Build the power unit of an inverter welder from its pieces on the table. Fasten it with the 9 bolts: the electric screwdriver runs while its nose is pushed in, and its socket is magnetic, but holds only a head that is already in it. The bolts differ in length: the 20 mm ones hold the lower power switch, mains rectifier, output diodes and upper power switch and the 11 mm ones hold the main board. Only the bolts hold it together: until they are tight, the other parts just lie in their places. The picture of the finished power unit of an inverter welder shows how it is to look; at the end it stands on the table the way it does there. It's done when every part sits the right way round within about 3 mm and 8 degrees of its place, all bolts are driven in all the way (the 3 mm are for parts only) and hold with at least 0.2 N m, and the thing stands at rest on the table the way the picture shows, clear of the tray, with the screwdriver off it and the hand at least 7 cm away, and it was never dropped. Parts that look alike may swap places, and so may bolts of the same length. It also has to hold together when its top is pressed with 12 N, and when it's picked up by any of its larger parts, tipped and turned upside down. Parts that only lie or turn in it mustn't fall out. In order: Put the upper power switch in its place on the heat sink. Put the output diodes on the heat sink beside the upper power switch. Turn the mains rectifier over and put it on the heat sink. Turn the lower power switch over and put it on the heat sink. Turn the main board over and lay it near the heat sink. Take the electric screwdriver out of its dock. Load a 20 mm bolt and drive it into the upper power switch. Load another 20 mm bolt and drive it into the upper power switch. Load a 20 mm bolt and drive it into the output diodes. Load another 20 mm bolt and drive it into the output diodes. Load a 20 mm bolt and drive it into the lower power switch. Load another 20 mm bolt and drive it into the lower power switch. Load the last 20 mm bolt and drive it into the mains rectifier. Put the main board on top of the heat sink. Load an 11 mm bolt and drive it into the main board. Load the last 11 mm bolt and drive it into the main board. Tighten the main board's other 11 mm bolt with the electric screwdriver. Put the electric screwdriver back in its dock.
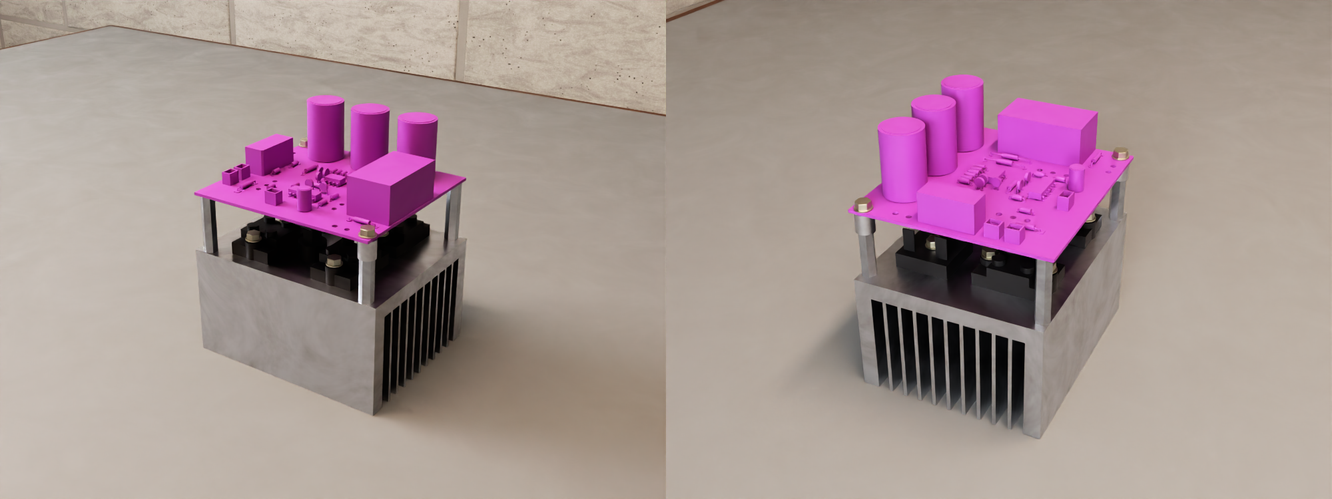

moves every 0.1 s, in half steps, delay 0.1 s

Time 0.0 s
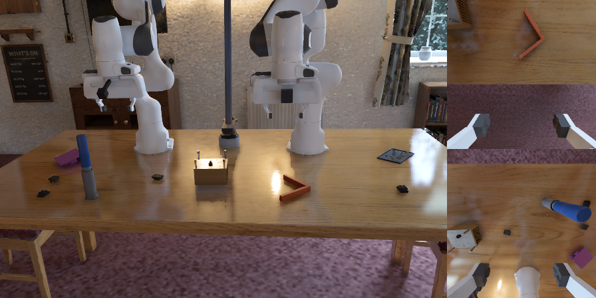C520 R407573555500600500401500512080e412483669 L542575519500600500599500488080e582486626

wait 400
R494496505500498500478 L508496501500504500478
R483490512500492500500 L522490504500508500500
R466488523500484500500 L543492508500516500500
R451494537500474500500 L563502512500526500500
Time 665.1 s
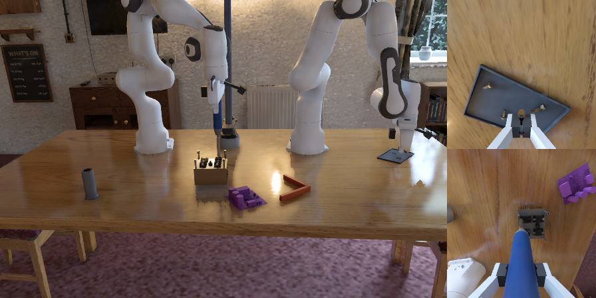C520 R490584584500600501488501401032e421484668 L679641612500600500469500405003e625495624

R500502500
R500500500
R500498500
R500498500
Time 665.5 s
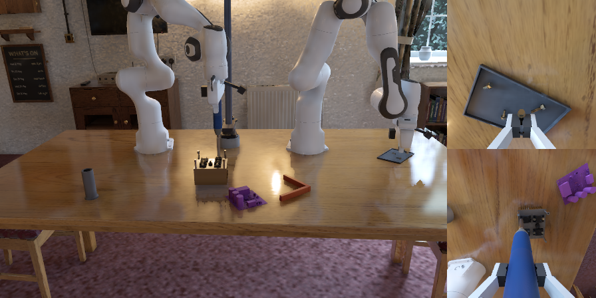C520 R490584584500600501488501401032e421484668 L679641612500600500469500405003e625495624

hold
hold
hold
hold
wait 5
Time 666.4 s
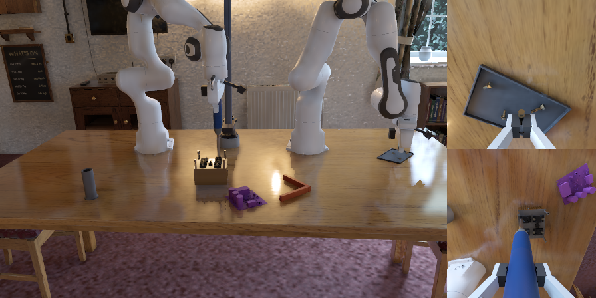C520 R490584584500600501488501401032e421484668 L679641612500600500469500405003e625495624

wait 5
L500500498
R500502500 L493496489502494502500
R500506500 L482490478504488504500
R500508500 L468484459509482507500
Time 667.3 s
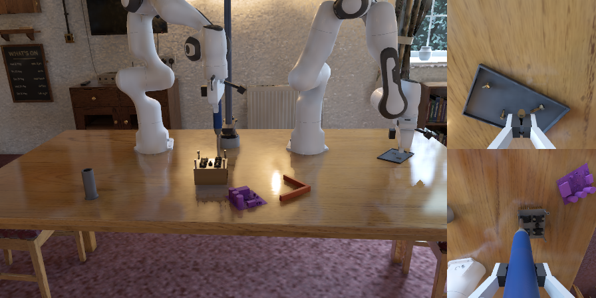C520 R490584584500600501488501401032e421484668 L678641610499600501472501404003e622494623

R500510500 L456482444511474509500
R498510500 L449482433515470511500
R498510500 L447482429515468511500
L445484427517468510500
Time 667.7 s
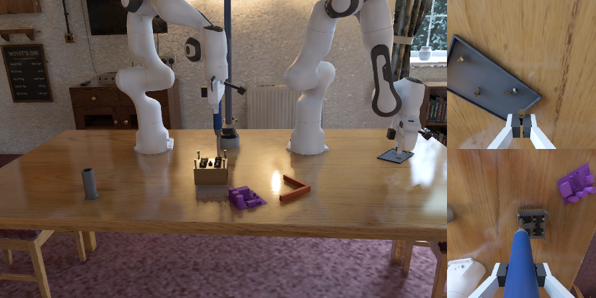C520 R490585584500600501488501401032e421484668 L669637598492599509491509401003e614492620

R500510502 L445484427517468508500
L445486427517468508500
L446486425517468508500
L446486425519468506500
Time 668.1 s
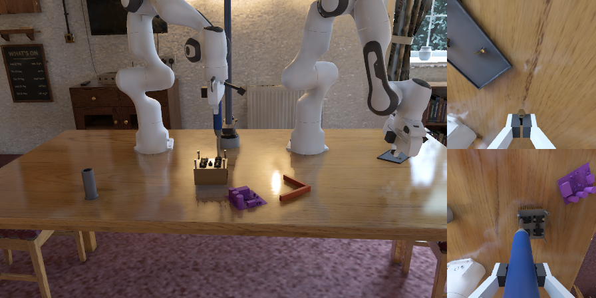C520 R490585584500600501488501401032e421484668 L655634581482596520518523404003e609492616

L446486425521470506500
L446486425521470506500
R500508500 L446488425520470504500
L445488427522470504500
